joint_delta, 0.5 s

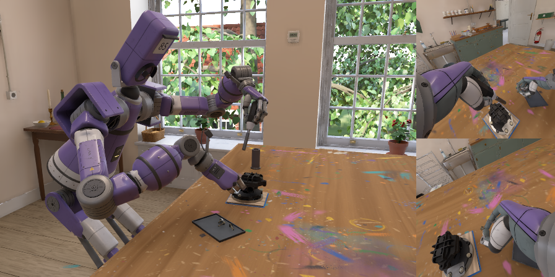R joints 72 43 -43 122 36 -72 108, 551 -72 860, 20 73 -65, 85 -46 -25, 0, tips 18 39 106, 19 54 107, 6 45 62, -10 43 56. L joints 111 49 -48 104 87 -75 37, 552 107 1047, -8 -42 -90, -92 38 -9, 21, tips 14 -30 123, 23 -67 125, 6 -65 124, -10 -43 56. Torso joints 318. Base. Camera 816 -1068 1256, -34 91 -22, 94 34 -1

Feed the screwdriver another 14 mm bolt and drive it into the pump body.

R410457533502415714505500t500505498i501495497m500500500r500499501 L483504510455508506644485t506463482i497521492m499515493r500501500 B500500500
